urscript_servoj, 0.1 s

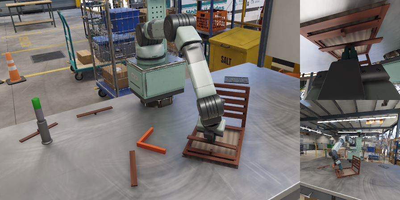R joints 8 70 -2 66 22 70 31, 524 -49 66, -34 37 -87, -79 -62 4, 7. Camera 1164 -625 656, -80 40 -44, 47 88 -6
servoj([0.1471, 1.2278, -0.0411, 1.1530, 0.3776, 1.2138, 0.5340])
rq_move(236)

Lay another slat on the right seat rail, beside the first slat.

servoj([0.1332, 1.2493, -0.0365, 1.1377, 0.3795, 1.2036, 0.5400])
rq_move(243)
